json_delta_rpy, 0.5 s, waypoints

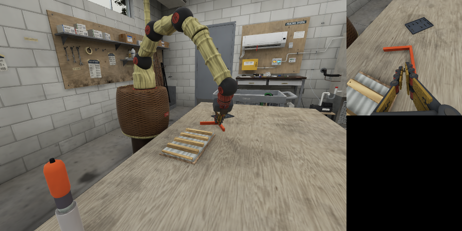R 580 -63 830, -21 58 -79, 93 36 1, 6. Base. Camera 716 -967 1141, -41 86 -29, 91 42 -3

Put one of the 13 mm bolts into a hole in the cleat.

{"arm": {"position": {"x": -60.4, "y": -127.1, "z": 19.0}, "rotation": {"roll": -29.8, "pitch": -10.3, "yaw": -11.5}, "grip": 0.03}, "base": {"forward": 0.0, "left": 0.1, "turn_left": 0.0}}
